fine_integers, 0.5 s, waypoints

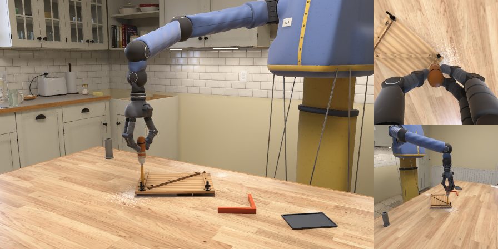R 969 -35 195, 1 8 -100, 100 8 2, 18, tips 0 -25 175, 15 18 177, -15 13 176. Base. Camera 1497 1141 523, -52 -83 -19, -85 53 0
96939,-3485,19478,-20994,-22784,-1034,1790,0,-2474,17493,1517,1848,17651,-1517,1284,17598,0,0,0

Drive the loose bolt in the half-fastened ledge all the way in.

96901,-3498,19155,-20992,-22779,-1034,306,0,-566,16695,1517,-556,16547,-1517,778,17391,-6,-7,-1
